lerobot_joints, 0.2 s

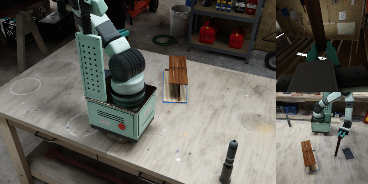R joints -73 47 -19 122 -92 77 -12, 417 210 312, 91 -42 3, 42 91 0, 23. Camera -927 -554 1003, 72 37 -58, 45 -89 -1
{"j1.pos": -72.9, "j2.pos": 46.9, "j3.pos": -18.7, "j4.pos": 121.5, "j5.pos": -92.3, "j6.pos": 77.4, "j7.pos": -12.1, "grip.pos": 25}

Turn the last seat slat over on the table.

{"j1.pos": -77.4, "j2.pos": 57.2, "j3.pos": -19.7, "j4.pos": 123.1, "j5.pos": -92.4, "j6.pos": 87.3, "j7.pos": -0.5, "grip.pos": 0}
